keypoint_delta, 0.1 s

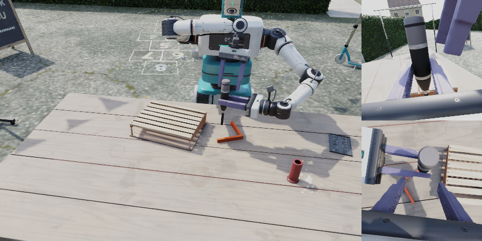R 217 606 1175, -14 94 -31, -92 0 40, 72. L 188 653 1130, -91 4 40, 40 0 91, 36. Base. Camera 875, 0 56 83, 100 0 0

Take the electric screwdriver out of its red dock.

R493506488485500506515500494 L500499500493500486506500515 B500500500
